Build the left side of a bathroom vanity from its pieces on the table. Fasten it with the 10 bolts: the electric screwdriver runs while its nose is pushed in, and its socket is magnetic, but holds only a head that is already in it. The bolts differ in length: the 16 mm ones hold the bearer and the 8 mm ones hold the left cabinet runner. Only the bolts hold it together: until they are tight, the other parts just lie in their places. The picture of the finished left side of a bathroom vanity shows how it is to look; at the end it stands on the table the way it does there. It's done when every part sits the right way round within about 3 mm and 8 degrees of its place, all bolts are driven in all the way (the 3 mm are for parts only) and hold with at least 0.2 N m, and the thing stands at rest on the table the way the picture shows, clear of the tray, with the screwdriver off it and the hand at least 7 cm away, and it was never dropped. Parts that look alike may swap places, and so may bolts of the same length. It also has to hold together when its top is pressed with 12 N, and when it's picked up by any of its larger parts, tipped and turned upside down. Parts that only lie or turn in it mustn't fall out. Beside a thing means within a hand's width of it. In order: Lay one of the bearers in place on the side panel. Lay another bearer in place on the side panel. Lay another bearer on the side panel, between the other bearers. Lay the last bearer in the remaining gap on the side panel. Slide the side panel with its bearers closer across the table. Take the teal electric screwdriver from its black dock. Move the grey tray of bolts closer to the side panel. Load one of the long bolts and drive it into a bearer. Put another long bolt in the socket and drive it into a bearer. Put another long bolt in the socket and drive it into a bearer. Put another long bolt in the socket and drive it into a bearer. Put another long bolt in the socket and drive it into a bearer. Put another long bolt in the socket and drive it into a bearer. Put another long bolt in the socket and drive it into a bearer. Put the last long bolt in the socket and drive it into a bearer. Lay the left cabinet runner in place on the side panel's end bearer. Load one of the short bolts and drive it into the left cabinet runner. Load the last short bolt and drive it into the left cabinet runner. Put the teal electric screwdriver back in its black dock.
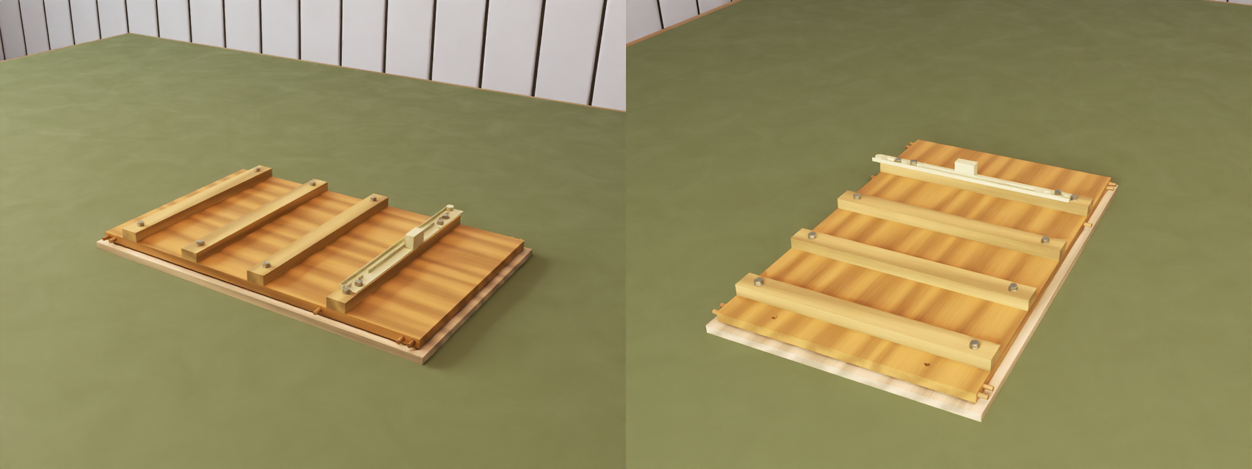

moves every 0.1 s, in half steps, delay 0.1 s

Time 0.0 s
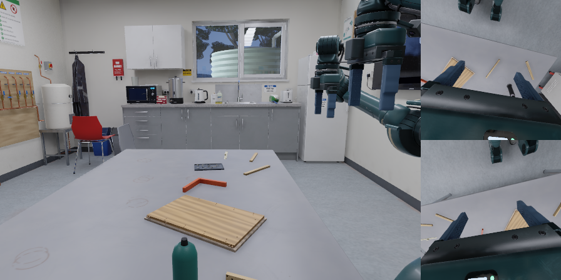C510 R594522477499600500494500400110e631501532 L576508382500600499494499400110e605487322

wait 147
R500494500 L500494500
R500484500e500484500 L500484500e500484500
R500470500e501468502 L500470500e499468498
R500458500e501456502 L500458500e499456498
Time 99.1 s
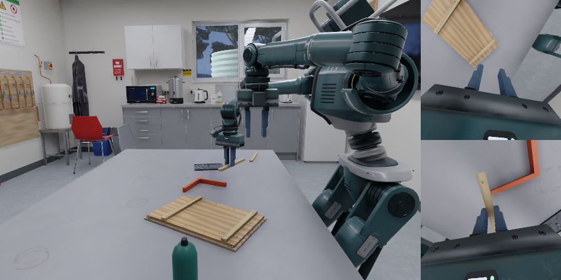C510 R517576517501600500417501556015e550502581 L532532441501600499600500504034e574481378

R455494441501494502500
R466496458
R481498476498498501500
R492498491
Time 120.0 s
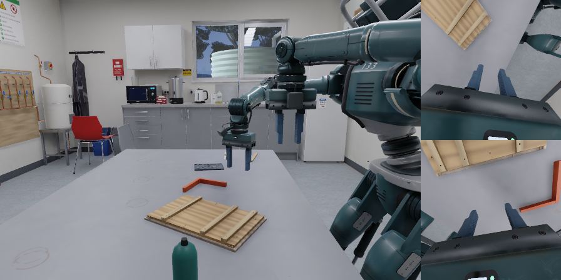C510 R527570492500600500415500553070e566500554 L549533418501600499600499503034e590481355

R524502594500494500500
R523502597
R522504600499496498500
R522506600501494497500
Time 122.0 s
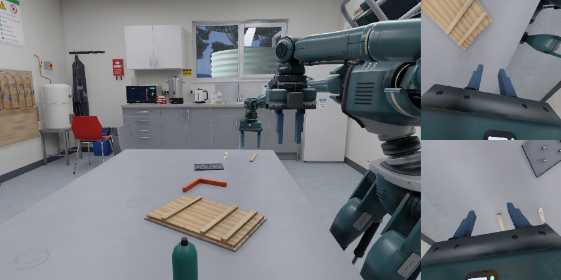C510 R553574598501600500407501536070e624498608 L549533418501600499600499503034e590481355

R528502595500494500500
R526502594
R523504586502496499500
R516502565503496501500
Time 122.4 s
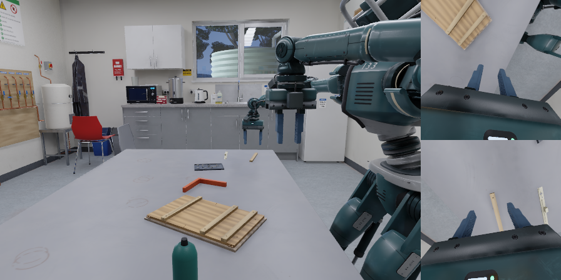C510 R558575618501600500405501532070e629498608 L549533418501600499600499503034e590481355

R508500542
hold
R500500504
hold
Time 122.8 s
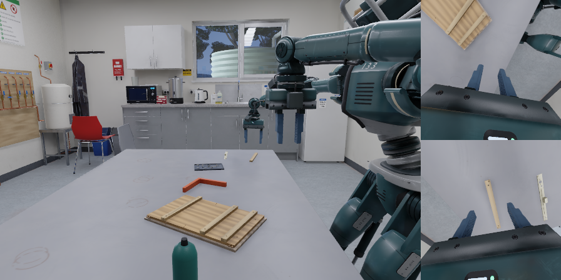C510 R559575624500600501405500531070e629498609 L549533418501600499600499503034e590481355

hold
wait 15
R502504504500500500461
R503514512
R507530525
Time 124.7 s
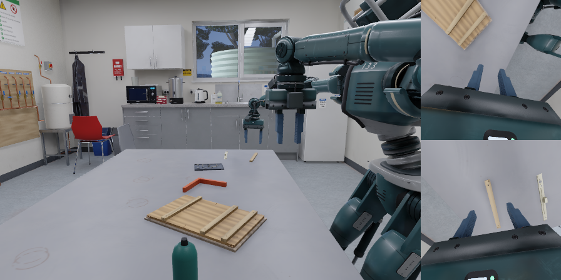C510 R559575624500600501405500531059e629498608 L549533418501600499600499503034e590481355

R509552540e477504497
R509566546500498500500
R510568543500498500500
R512562532
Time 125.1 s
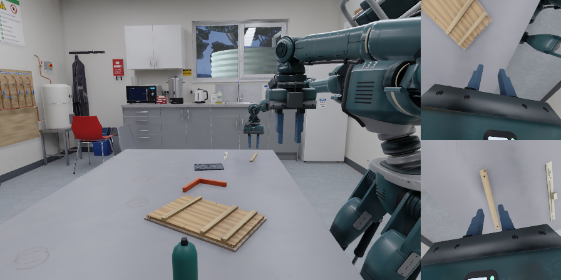C510 R561587633501600500405500531031e623501607 L549533418501600499600499503034e590481355

R507546516
R502534505
R500522500
R499512498
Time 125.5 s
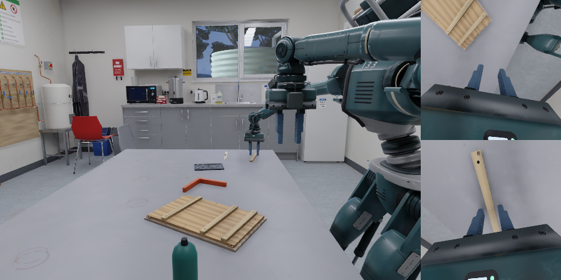C510 R563597636501600500405501531031e620504606 L549533418501600499600499503034e590481355

hold
hold
R500500500500500500469
hold
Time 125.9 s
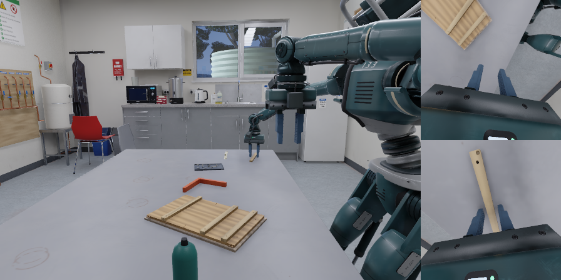C510 R563598636501600500405500531031e620505606 L549533418501600499600499503034e590481355

hold
hold
hold
hold
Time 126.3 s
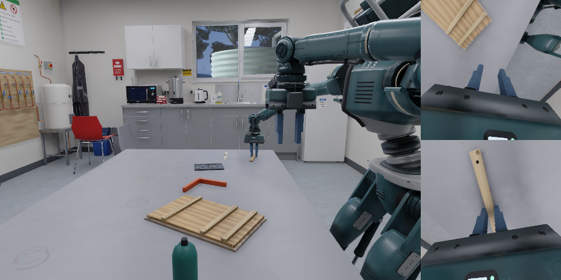C510 R563598636501600500405500531015e620505606 L549533418501600499600499503034e590481355

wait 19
R500494500 L499502503504496498505
R500484500 L501506506508492499500
R498468501 L500512515519484498500
R498450501 L500518524529474496497
R500442496498502501500 L498522531535466491500
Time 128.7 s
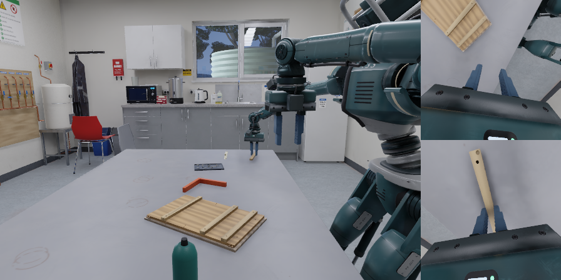C510 R562593636500600500405500531015e623502607 L549534421502600509599497512039e592484353

R501442487496502500500 L497524534539464489507
R500450470491506500500 L497524534540464487500
R497464444484514498500 L497522532539464485500
R495478419478520499500 L496522530540464482500
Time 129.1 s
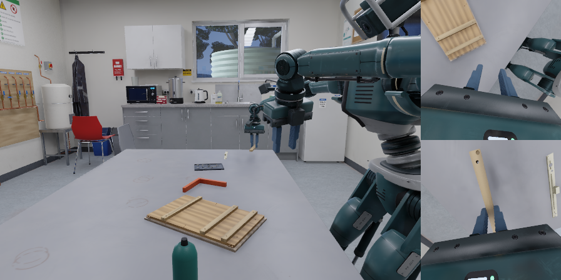C510 R562581631500600496406502534015e628499608 L548540428504592538592481536036e597490350

R494484402473522499500 L496522530540466478500
R494486398471522498500 L498522531540468476500
R495488399468524497500 L498522531539470474500
R497488399467524495500 L498522531538472472500
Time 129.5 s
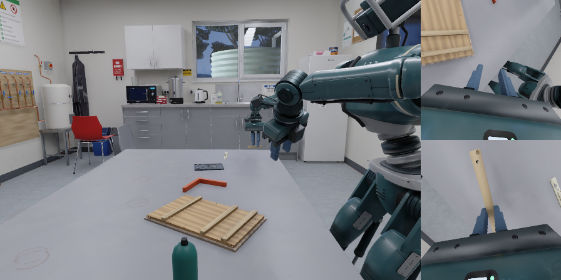C510 R561577610499597476413511548015e631498609 L548544435506576565575454548036e600495348

R499486398469522494500 L498520531539474470500
R500486395470522491500 L498518529538476468500
R500486395470522491500 L499518527537480466500
R496486397469522490500 L499518527539482465500
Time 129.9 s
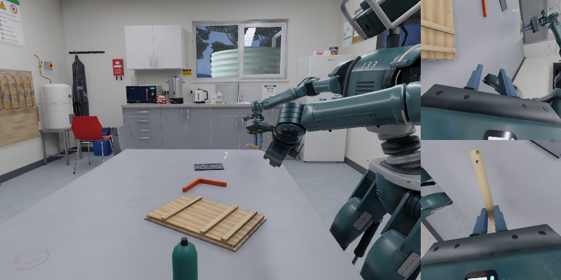C510 R561574588498589455424528558015e632498609 L547549441507553585552425542036e600501348

R496486401469520490500 L498520525539484463500
R495486399468520488500 L498520525538486462500
R494484398470518487500e484500498 L497518528540490461500
R494482398470518487500 L496518530536492462500
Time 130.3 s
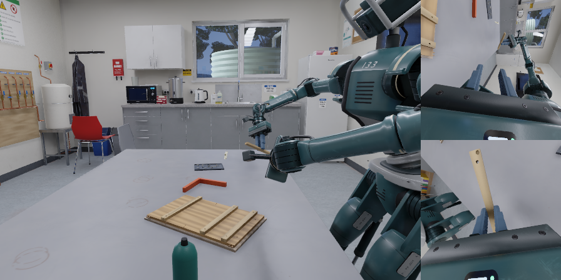C510 R560571565497577436436548561015e630499608 L547553447507524597523405522036e597511351

R491480401469518485500 L497516532531494467500
R494484402469516483500 L499512533524496476500
R495484404469514485500e472510495 L501506537515498485500e479524518
R496482401469514483500 L502502534
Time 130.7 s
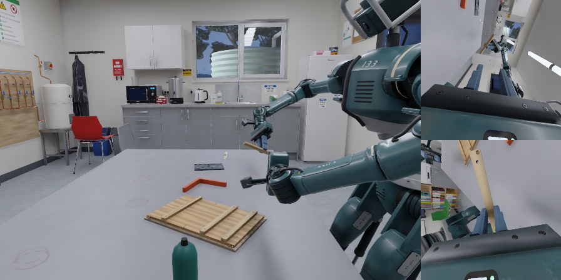C510 R559567543496561421451568554015e624501607 L546556454506501600501400501036e593519356

R495476404470514482500 L502500525
R498478400470512481500 L502498514
R498484400470510481500
R497486399470510481500 L501500502
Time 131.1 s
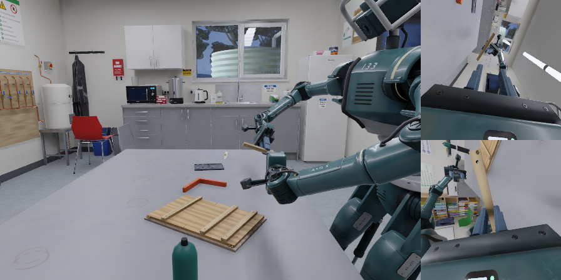C510 R558563522496542409466585541015e617506605 L547556459506500600500400500036e591520357

R497480399470508481500
R498478400469508479500e454534474
R497480403471506478500
R498484405471504480500
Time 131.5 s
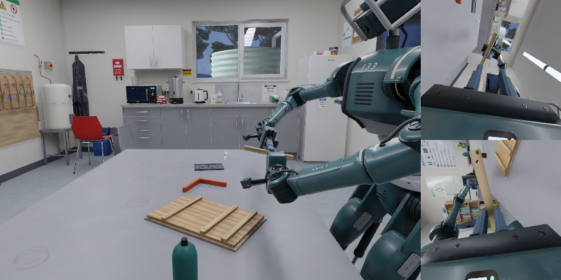C510 R557559500495521402483596521015e606514599 L547556459506500600500400500036e591520357

R497486409471504480500
R496488425475504483500
R495490450484502488500
R497494473490500493500
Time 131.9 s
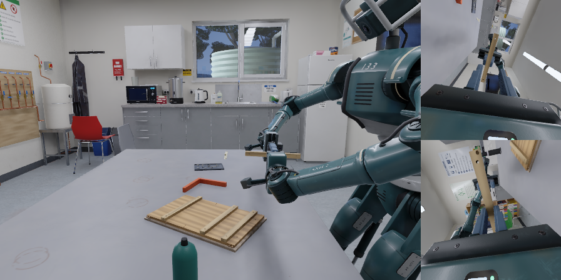C510 R557556482495502400497600502015e600524591 L547556459506500600500400500036e591520357

R498498490
hold
hold
hold
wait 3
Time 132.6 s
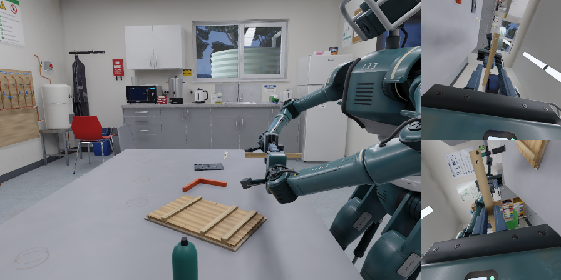C510 R556555480495500400499600500015e599525591 L547556459506500600500400500036e591520357

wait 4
L498500501502500499496
L501500513
L503500527
L506498548
L506498563
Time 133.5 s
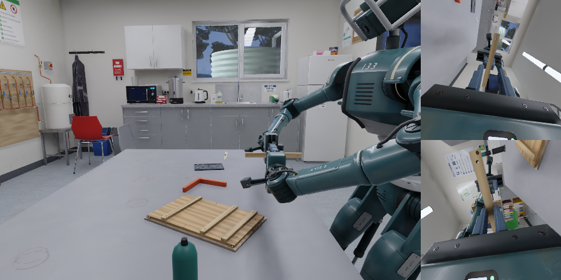C510 R556555480495500400499600500015e599525591 L547556463506499600499400499032e589522360

L507500565
L506500559498500501500
L505500546
L501498532
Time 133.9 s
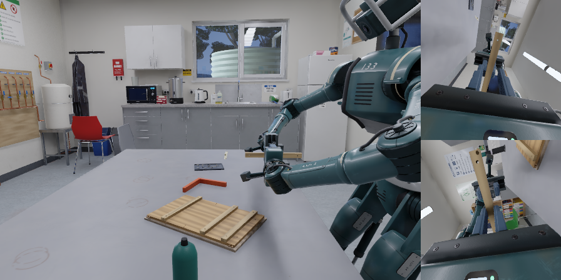C510 R556555480495500400499600500015e600525591 L548556477507500600500400500032e585526365

L501500522
L501500513
L501500506
hold
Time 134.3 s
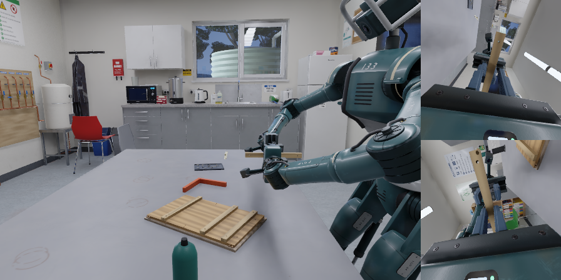C510 R556555480495500400499600500015e599525591 L549556481507500600500400500032e583527367

hold
L500500500500500500468
hold
hold
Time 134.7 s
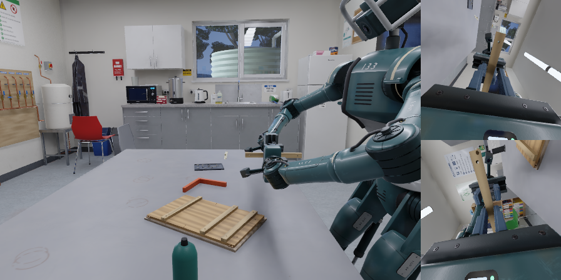C510 R556555480495500400499600500015e600525591 L549555481507500600500400500022e583527367

hold
hold
hold
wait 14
R500500500500500500525
